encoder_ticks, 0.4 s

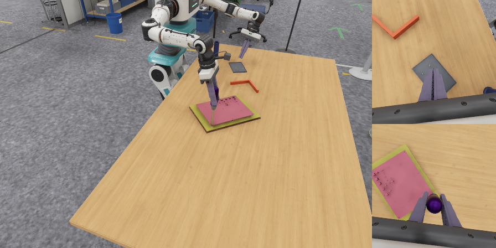R joints 82 80 -78 63 92 -79 -18, 468 -651 169, 26 0 -96, 0 -100 0, 32. L joints 66 21 -67 75 89 -90 -46, 476 35 89, -23 -36 -90, -97 14 20, 2. Torso joints 345. Base. Camera 647 -1538 783, -26 72 -64, 94 34 0
2976,2964,1166,2767,3091,1152,1844,32,2795,2290,1291,2904,3060,1022,1519,2,345,0,0,2048

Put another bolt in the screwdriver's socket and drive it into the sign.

2969,2961,1161,2762,3094,1160,1841,0,2791,2288,1302,2861,3105,1038,1662,3,346,0,0,2048
